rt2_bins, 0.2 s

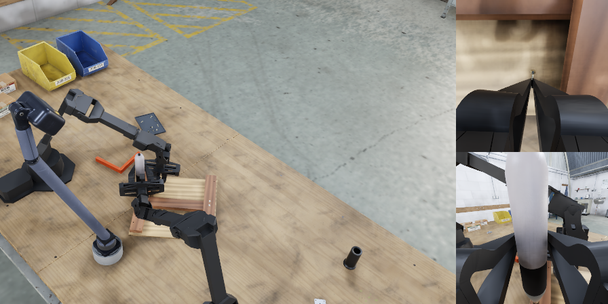R 225 88 201, 59 81 1, 81 -59 1, 32. L 336 104 18, 0 0 -100, -60 80 0, 2. Camera -453 -778 1339, 59 43 -69, 66 -74 10

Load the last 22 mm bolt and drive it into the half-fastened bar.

0 128 129 140 129 127 129 170 128 128 128 128 128 128 255
